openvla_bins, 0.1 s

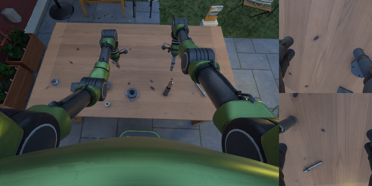R 221 -233 933, 0 36 93, 3 -93 36, 126, tips 0 -75 146, 12 74 147, -12 74 147. L -160 -248 973, -1 0 100, 14 99 0, 101, tips 0 57 150, 12 -61 150, -12 -61 150. Base. Camera 1045, 0 -36 -93

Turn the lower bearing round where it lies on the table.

128 128 128 128 128 128 255 128 128 128 128 128 128 128 128 128 135 144 132 121 128 119 137 128 121 127 128 133 127 128 133 127 128 128 128
